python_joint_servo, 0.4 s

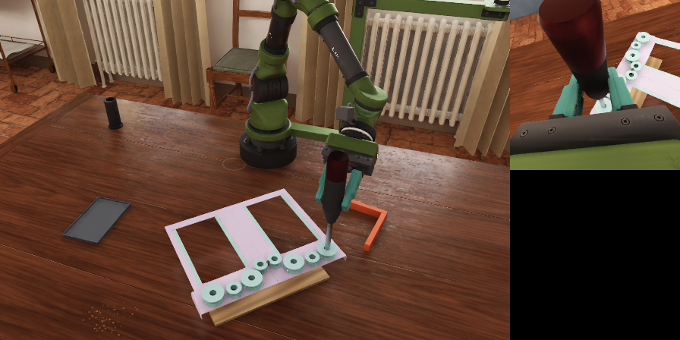R joints -42 16 13 116 -102 60 -75, 403 268 968, 85 -9 -51, -11 -99 1, 38. Camera 1028 359 1478, -76 -30 -58, -35 93 -1
arm.servo_j([-0.727, 0.285, 0.221, 2.026, -1.774, 1.049, -1.307])
arm.gripper.move(0.038)

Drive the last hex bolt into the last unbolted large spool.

arm.servo_j([-0.723, 0.276, 0.222, 2.027, -1.769, 1.038, -1.315])
arm.gripper.move(0.028)
